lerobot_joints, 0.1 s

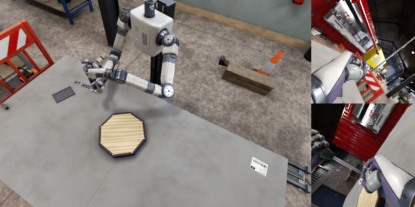R joints 23 7 -37 92 7 -6 109, 616 90 189, 25 95 21, 97 -26 3, 0, tips 18 41 106, 19 53 107, 6 45 63, -10 43 56, -22 42 51. L joints 49 33 -37 104 77 -24 70, 608 17 391, -1 -100 8, -99 -1 -15, 0, tips 36 -63 103, 20 -36 70, 5 -35 70, -9 -31 65, -21 -29 64. Torso joints 627. Base. Camera 856 764 1048, -42 -34 -84, -68 73 5
{"right_j1.pos": 23.5, "right_j2.pos": 7.2, "right_j3.pos": -37.3, "right_j4.pos": 91.7, "right_j5.pos": 7.4, "right_j6.pos": -5.5, "right_j7.pos": 108.5, "right_grip.pos": 0, "right_thumb_x.pos": 17.8, "right_thumb_y.pos": 40.5, "right_thumb_z.pos": 106.1, "right_index_x.pos": 19.2, "right_index_y.pos": 53.5, "right_index_z.pos": 106.9, "right_middle_x.pos": 6.4, "right_middle_y.pos": 44.9, "right_middle_z.pos": 62.6, "right_ring_x.pos": -10.4, "right_ring_y.pos": 43.1, "right_ring_z.pos": 55.8, "right_little_x.pos": -21.8, "right_little_y.pos": 41.7, "right_little_z.pos": 51.0, "left_j1.pos": 49.3, "left_j2.pos": 32.6, "left_j3.pos": -36.5, "left_j4.pos": 103.9, "left_j5.pos": 77.1, "left_j6.pos": -23.6, "left_j7.pos": 70.5, "left_grip.pos": 0, "left_thumb_x.pos": 35.6, "left_thumb_y.pos": -63.2, "left_thumb_z.pos": 102.6, "left_index_x.pos": 19.8, "left_index_y.pos": -36.0, "left_index_z.pos": 69.8, "left_middle_x.pos": 5.1, "left_middle_y.pos": -34.5, "left_middle_z.pos": 69.8, "left_ring_x.pos": -8.9, "left_ring_y.pos": -30.6, "left_ring_z.pos": 65.3, "left_little_x.pos": -21.2, "left_little_y.pos": -29.4, "left_little_z.pos": 63.8, "t1.pos": 626.6, "forward.pos": 0.0, "left.pos": 0.0, "turn_left.pos": 0.0}

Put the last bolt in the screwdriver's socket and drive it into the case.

{"right_j1.pos": 22.0, "right_j2.pos": 6.2, "right_j3.pos": -36.1, "right_j4.pos": 92.9, "right_j5.pos": 6.3, "right_j6.pos": -6.5, "right_j7.pos": 107.7, "right_grip.pos": 0, "right_thumb_x.pos": 18.7, "right_thumb_y.pos": 44.0, "right_thumb_z.pos": 104.4, "right_index_x.pos": 19.9, "right_index_y.pos": 49.6, "right_index_z.pos": 104.3, "right_middle_x.pos": 6.3, "right_middle_y.pos": 44.7, "right_middle_z.pos": 63.3, "right_ring_x.pos": -10.6, "right_ring_y.pos": 42.7, "right_ring_z.pos": 55.7, "right_little_x.pos": -21.4, "right_little_y.pos": 41.7, "right_little_z.pos": 51.1, "left_j1.pos": 49.3, "left_j2.pos": 32.8, "left_j3.pos": -36.4, "left_j4.pos": 104.1, "left_j5.pos": 76.7, "left_j6.pos": -23.8, "left_j7.pos": 71.1, "left_grip.pos": 0, "left_thumb_x.pos": 34.4, "left_thumb_y.pos": -65.7, "left_thumb_z.pos": 101.4, "left_index_x.pos": 21.6, "left_index_y.pos": -44.0, "left_index_z.pos": 55.8, "left_middle_x.pos": 4.6, "left_middle_y.pos": -46.3, "left_middle_z.pos": 59.4, "left_ring_x.pos": -9.9, "left_ring_y.pos": -41.4, "left_ring_z.pos": 55.1, "left_little_x.pos": -22.2, "left_little_y.pos": -40.3, "left_little_z.pos": 46.8, "t1.pos": 626.7, "forward.pos": 0.1, "left.pos": -0.1, "turn_left.pos": 0.0}
